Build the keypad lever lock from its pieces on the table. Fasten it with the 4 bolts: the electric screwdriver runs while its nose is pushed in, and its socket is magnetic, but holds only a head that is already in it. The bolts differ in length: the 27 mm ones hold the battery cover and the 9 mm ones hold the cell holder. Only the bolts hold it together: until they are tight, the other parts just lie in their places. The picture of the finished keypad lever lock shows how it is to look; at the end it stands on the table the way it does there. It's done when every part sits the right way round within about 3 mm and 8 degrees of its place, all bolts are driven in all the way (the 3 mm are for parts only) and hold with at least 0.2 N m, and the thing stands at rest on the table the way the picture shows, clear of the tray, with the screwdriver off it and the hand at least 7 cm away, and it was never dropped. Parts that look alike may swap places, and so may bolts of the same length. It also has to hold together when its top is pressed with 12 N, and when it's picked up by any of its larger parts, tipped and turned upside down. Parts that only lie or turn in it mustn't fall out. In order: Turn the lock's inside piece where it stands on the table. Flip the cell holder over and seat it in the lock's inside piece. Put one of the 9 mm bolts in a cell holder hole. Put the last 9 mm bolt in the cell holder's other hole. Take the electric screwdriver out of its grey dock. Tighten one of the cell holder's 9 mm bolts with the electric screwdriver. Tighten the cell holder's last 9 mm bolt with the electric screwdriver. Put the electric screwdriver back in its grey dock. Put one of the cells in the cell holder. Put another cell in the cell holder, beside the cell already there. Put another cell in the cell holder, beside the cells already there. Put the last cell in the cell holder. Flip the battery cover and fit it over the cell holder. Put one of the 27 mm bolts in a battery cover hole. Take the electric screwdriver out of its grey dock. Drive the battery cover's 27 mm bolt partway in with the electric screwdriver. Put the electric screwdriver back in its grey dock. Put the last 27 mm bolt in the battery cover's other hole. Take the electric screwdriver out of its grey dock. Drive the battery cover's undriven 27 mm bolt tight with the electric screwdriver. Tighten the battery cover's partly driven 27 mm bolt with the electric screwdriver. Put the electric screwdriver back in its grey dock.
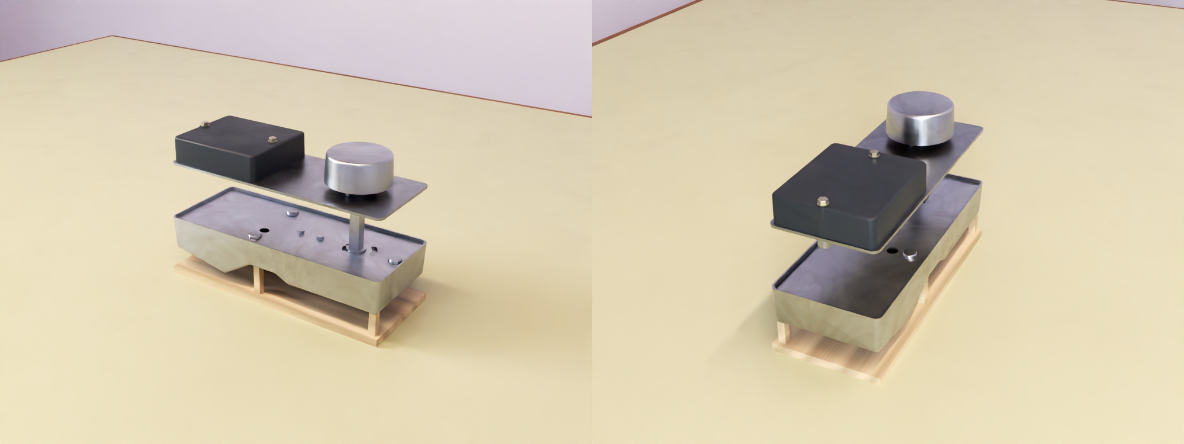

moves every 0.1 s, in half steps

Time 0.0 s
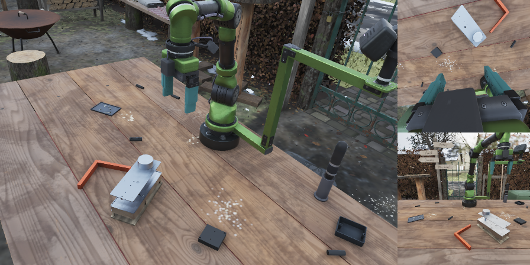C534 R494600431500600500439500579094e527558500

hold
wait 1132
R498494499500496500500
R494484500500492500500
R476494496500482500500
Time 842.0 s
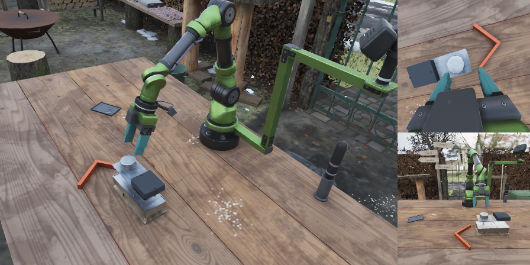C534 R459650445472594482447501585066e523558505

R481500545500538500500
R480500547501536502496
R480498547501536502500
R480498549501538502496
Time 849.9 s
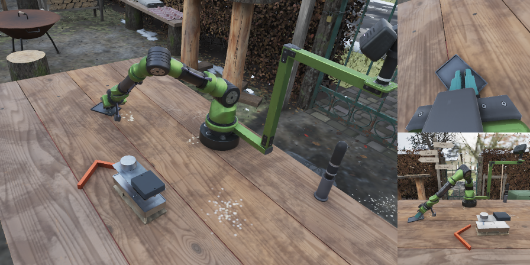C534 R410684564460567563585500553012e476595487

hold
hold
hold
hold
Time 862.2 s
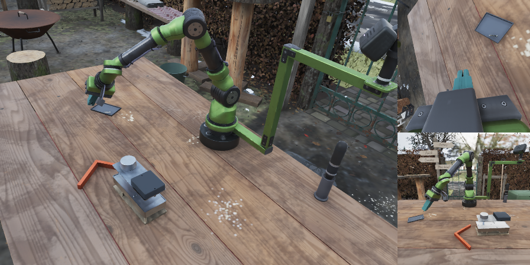C534 R406653513449580531583537542002e503566498

R519480395484488496500
R523482396486488494500
R528484397485488492500
R534486397487488491500
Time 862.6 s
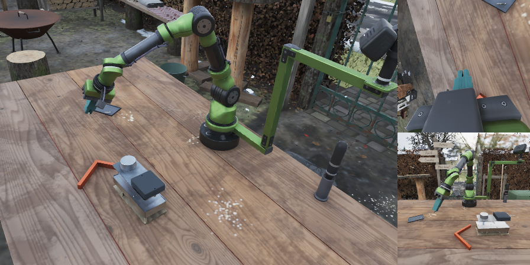C534 R412649490450585517581538545002e507564498

R540488402487488491500
R544490403487488489500
R548490404488486487500
R555490406488486487500
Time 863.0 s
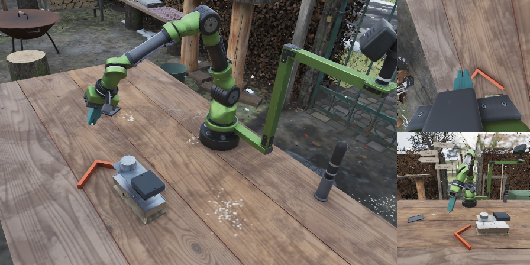C534 R421646469456590505579536549002e511563497

R560492407489486484500
R564496410489486484500
R568500415491486482500
R571500418490486480500
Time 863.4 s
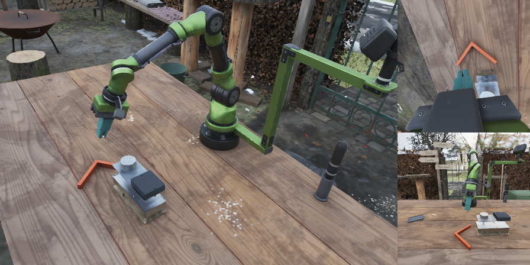C534 R434645451465594495578532554002e513563495

R576502421492486477500
R583506423494486477500
R586508429493486475500e494506491
R586512435494486471500
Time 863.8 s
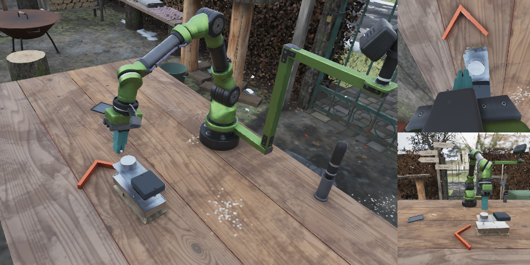C534 R451646434483598487576522561002e513563493

R581518447495490466500
R571524458497494466500
R545524473498498471500
R522520488500500477500
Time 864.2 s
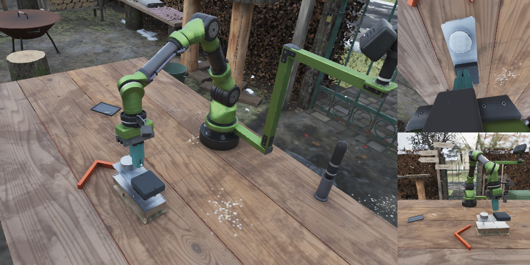C534 R468650423510598484576504565002e509566489

R509510495
hold
R500500500
hold
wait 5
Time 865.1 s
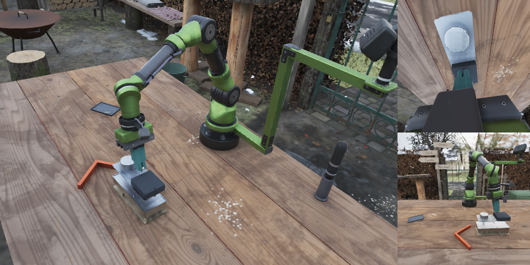C534 R469652423515598483576500565002e507568488

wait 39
R500502500
R500510500
R500516500
R500516500
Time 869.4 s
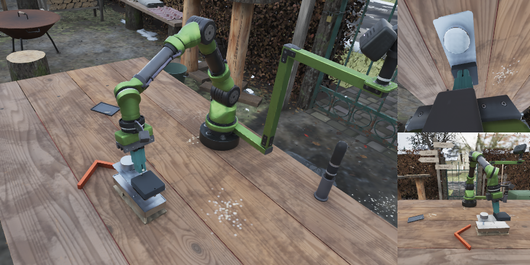C534 R469654423515598483576500565002e507568487

R501512502
R501508502
R500508500
hold
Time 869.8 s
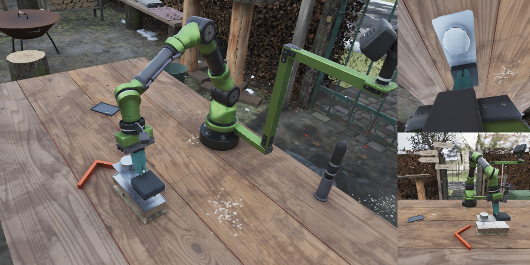C534 R469655422515597483576500565002e507568487

R501504502
R499504502
hold
hold
hold
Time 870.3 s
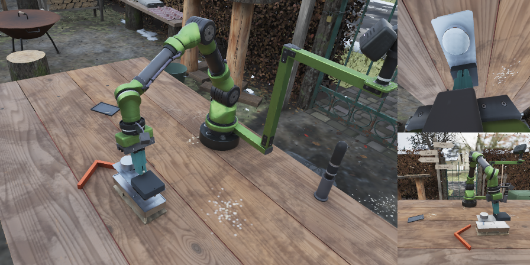C534 R469655423515597483576500565002e507568487

hold
hold
Re507500494
hold
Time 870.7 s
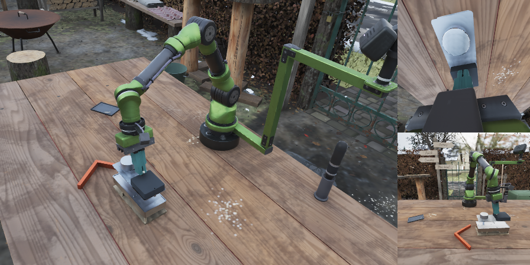C534 R469655423515597483576500565002e507568487

R498500501497500497500
R499502502487500489500
R499504502478500481500
R499506502475500478500
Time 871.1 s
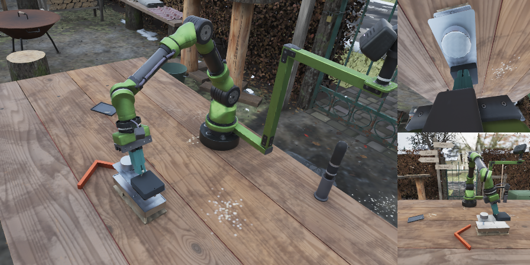C534 R469656423525593472576500565002e505568489

R499508502473500476500
R499506502473500476500
R499502502476500480500
R498498501484500486500
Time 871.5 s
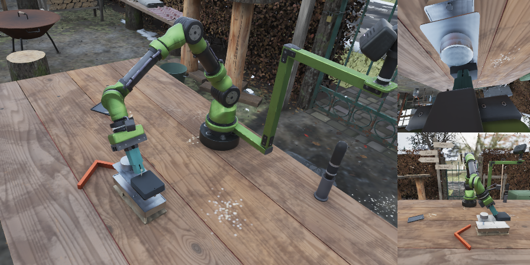C534 R469656423538582457576500565002e498570493

R500500500492500492500
R500504500
hold
hold
R500502500
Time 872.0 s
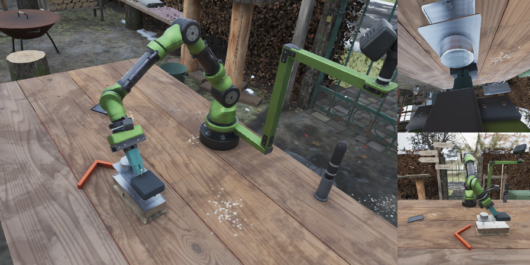C534 R469657423540579454576500565002e496571494

hold
hold
Re506500492
hold
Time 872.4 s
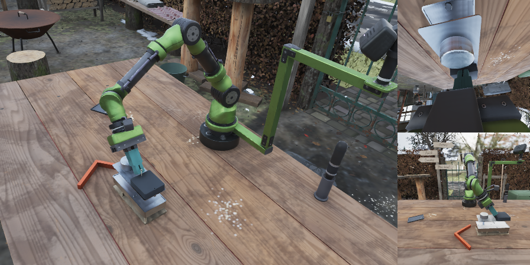C534 R469657423540579454576500565002e496571493

hold
R500502500
R500506500
hold
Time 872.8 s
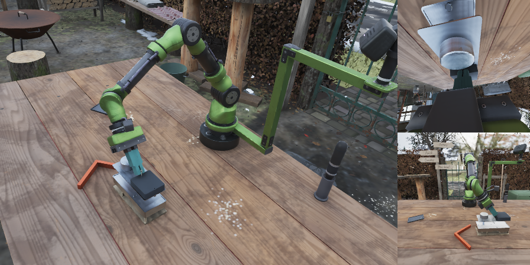C534 R469658423540579454576500565002e496571493

R500502500500500500514
R500500500500500500508
hold
hold
hold
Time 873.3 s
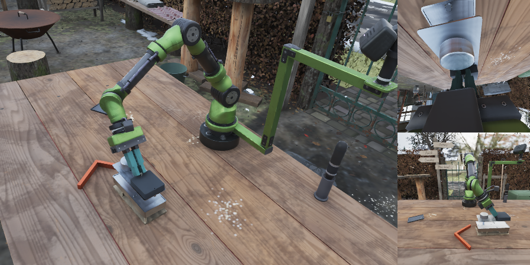C534 R469658423540579454576500565010e496572493

hold
hold
hold
hold
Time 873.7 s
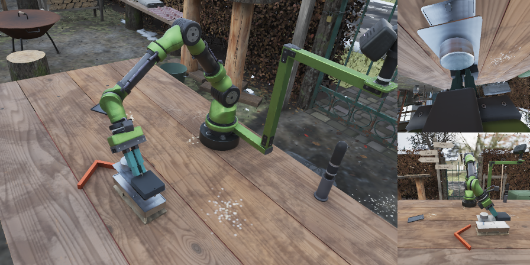C534 R469658423540579454576500565010e496572493

hold
hold
hold
hold
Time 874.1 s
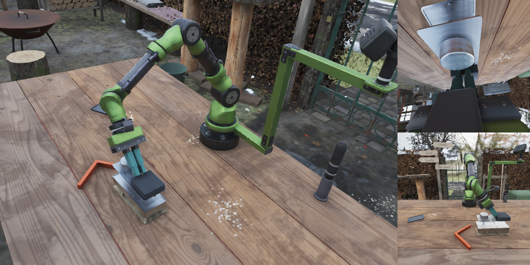C534 R469658423540579454576500565010e496572493

hold
hold
hold
hold
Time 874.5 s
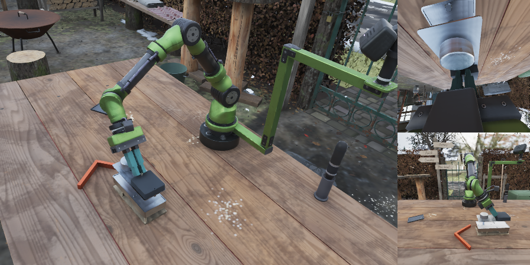C534 R469658423540579454576500565010e496572493

hold
hold
hold
hold
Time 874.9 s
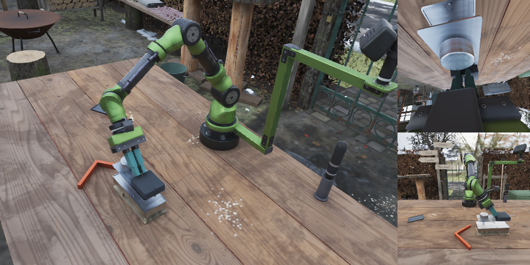C534 R469658423540579454576500565010e496572493

hold
hold
hold
hold
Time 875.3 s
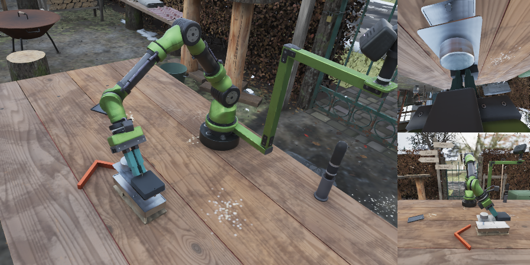C534 R469658423540579454576500565010e496572493

hold
hold
hold
hold
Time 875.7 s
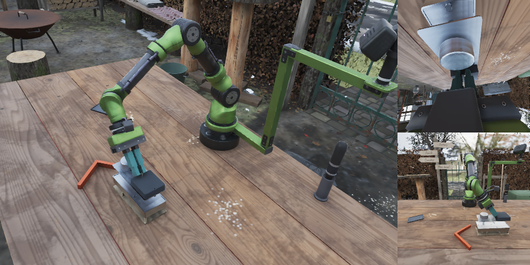C534 R469658423540579454576500565010e496572493

hold
hold
hold
hold
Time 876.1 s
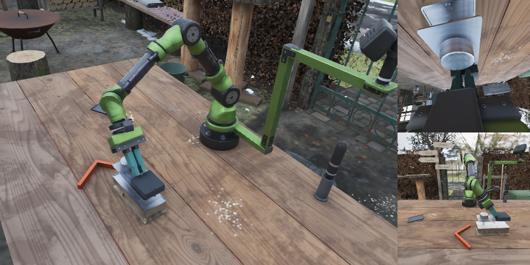C534 R469658423540579454576500565010e496572493

hold
hold
hold
hold
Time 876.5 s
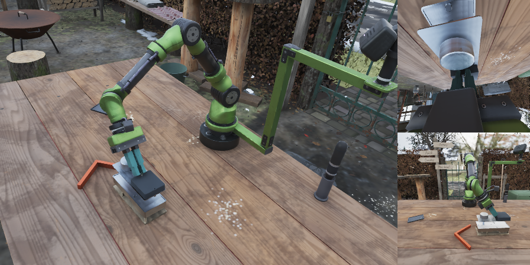C534 R469658423540579454576500565010e496572493

hold
hold
hold
hold
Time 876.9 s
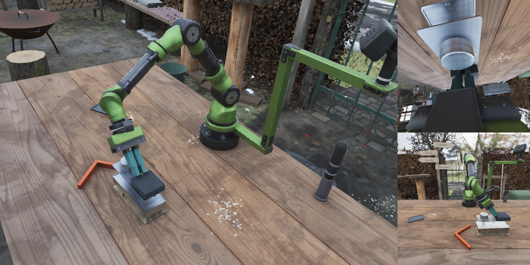C534 R469658423540579454576500565010e496572493

hold
hold
hold
hold
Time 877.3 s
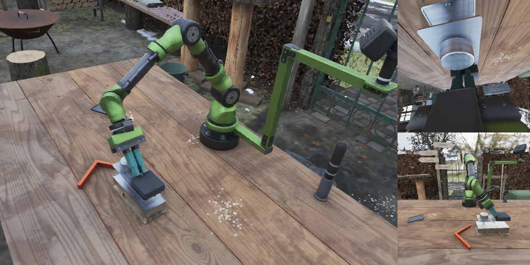C534 R469658423540579454576500565010e496572493

hold
hold
hold
hold
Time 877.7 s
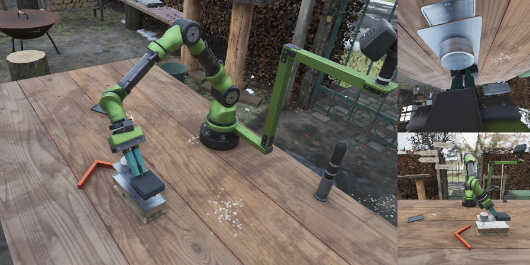C534 R469658423540579454576500565010e496572493

hold
hold
hold
hold
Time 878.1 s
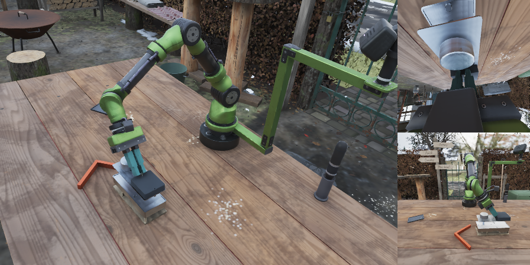C534 R469658423540579454576500565010e496572493

hold
hold
hold
hold
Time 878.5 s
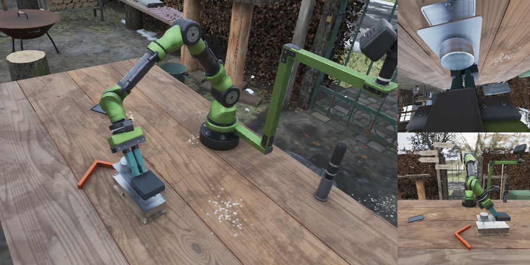C534 R469658423540579454576500565010e496572493

hold
hold
hold
hold
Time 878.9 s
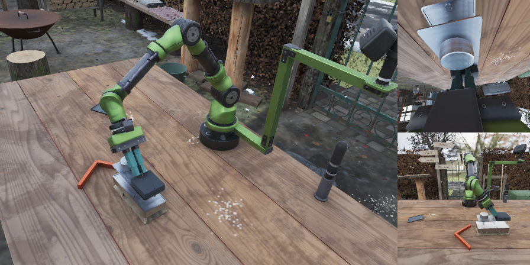C534 R469658423540579454576500565010e496572493

hold
hold
hold
hold
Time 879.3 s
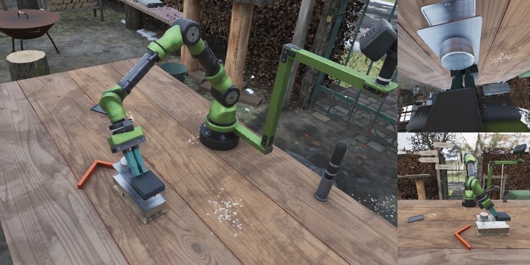C534 R469658423540579454576500565010e496572493

hold
hold
hold
hold
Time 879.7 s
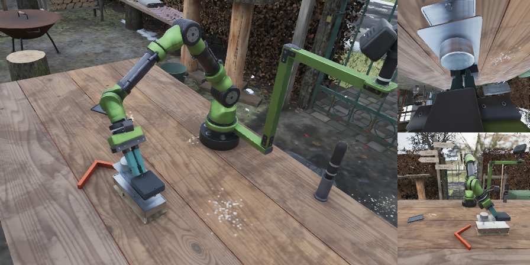C534 R469658423540579454576500565010e496572493

hold
hold
hold
hold
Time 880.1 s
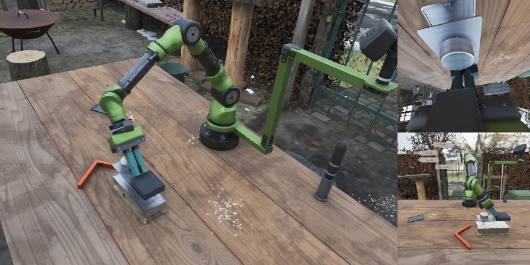C534 R469658423540579454576500565010e496572493

hold
hold
hold
hold
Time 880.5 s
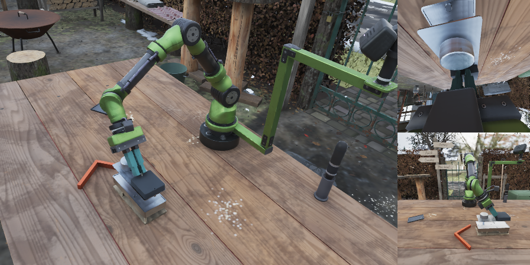C534 R469658423540579454576500565010e496572493

hold
hold
hold
hold
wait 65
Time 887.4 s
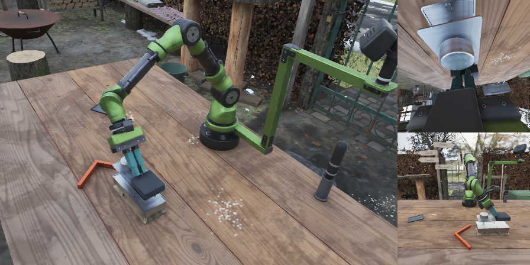C534 R469658423540579454576500565010e496572493

R500498500501500502500
R498486501508500506500
R497474503514500513500
R501460502513498511500
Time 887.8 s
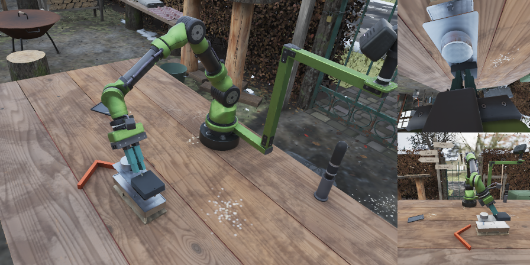C534 R468655424536583458576500565010e499570492

R506452500508496508510
R537458492505488505500
R569472481505478503519
R589482476503470503500
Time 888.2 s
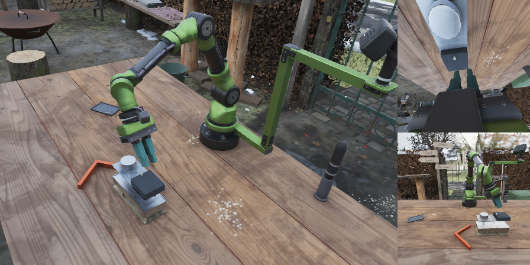C534 R479646421537587467567500574025e506566493

R595486476504468505521
R597490476504468505500
R595490476503468503509
R595490476503468503500
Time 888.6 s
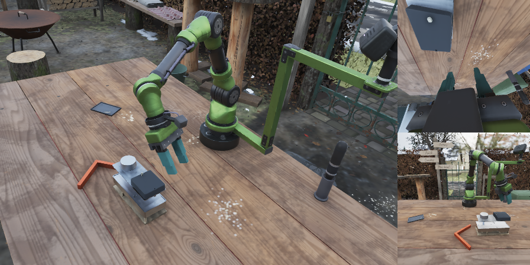C534 R500644416540589479547500588048e513564491

R596488478504468505508
R594490480502468506500
R595494484501468504506
R594496489501468504500
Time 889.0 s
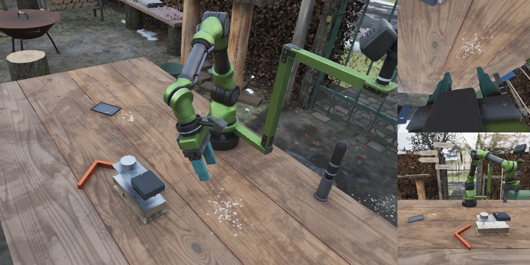C534 R521642412541591490524500597062e518564489

R593496493502468506504
R595498497502468506500
R592500502502470506503
R590500504499470504500
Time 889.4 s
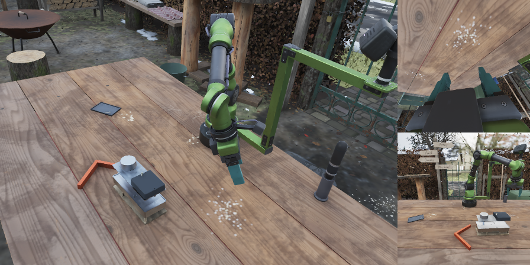C534 R541641412537593500501499600069e523564486

R589500507499470504500
R586504510499470504500
R585504514499470504500
R585504516499472504500
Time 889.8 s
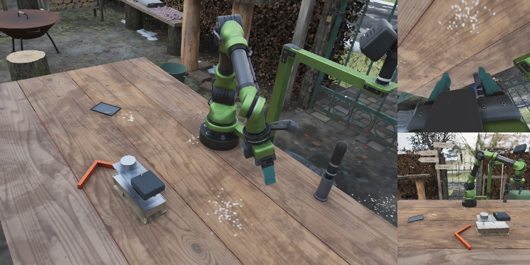C534 R560642415533594508478500598069e528564484

R586504518499472504504
R584506520499472504500
R582506521497472505500
R582506521497472505500
